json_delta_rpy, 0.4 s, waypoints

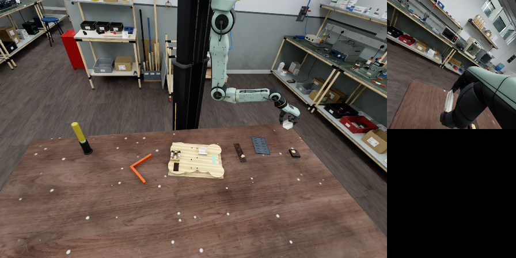R 556 297 864, 19 12 -98, 82 52 22, 37, tips 20 17 149, 20 94 150, 8 53 83, -14 50 74. Base. Camera 687 -853 1592, -47 56 -68, 71 70 9

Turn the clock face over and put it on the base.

{"arm": {"position": {"x": 1.1, "y": 3.0, "z": 8.2}, "rotation": {"roll": 14.2, "pitch": 8.8, "yaw": -4.7}, "grip": 0.20, "thumb": {"thumb_x": -0.5, "thumb_y": 3.8, "thumb_z": -0.6}, "index": {"index_x": -0.3, "index_y": -3.6, "index_z": -0.6}, "middle": {"middle_x": 0.0, "middle_y": 0.0, "middle_z": -0.1}, "ring": {"ring_x": 0.0, "ring_y": 0.0, "ring_z": -0.1}}, "base": {"forward": 0.1, "left": 0.0, "turn_left": 0.0}}
